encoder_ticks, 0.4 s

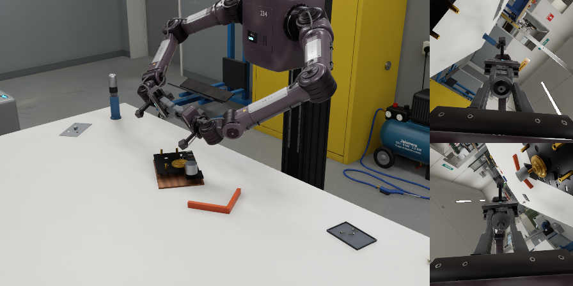R joints 56 51 -92 91 1 51 -5, 478 -26 185, 0 100 -1, -50 -1 -86, 30. L joints 59 52 -96 91 5 49 -2, 479 26 185, 1 -100 -2, 51 -1 86, 40. Torso joints 733. Base. Camera 1288 1594 842, -47 -78 -40, -85 52 -1
2687,2632,1004,3080,2056,2624,1995,30,2720,2634,954,3088,2103,2606,2026,40,733,0,0,2048

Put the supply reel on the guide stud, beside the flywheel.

2856,2722,915,3160,1859,2530,1938,30,2879,2651,877,3139,1921,2482,2062,1,736,0,0,2048
